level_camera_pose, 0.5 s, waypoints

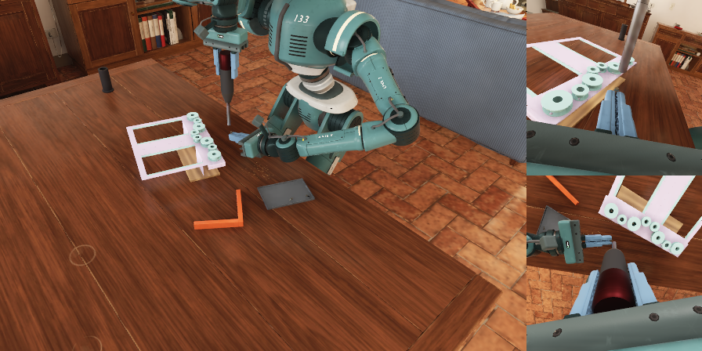R -91 476 1026, 0 100 0, -90 0 44, 38. L -75 683 1013, -76 23 61, 62 0 78, 2. Base. Camera 1554, 1 64 77, 100 -2 0
R477619506500600500410500544038 L481671503424523561562500578002 B500500500

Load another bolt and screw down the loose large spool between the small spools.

R479622505500600500410500544028 L481671503424523561562500578000
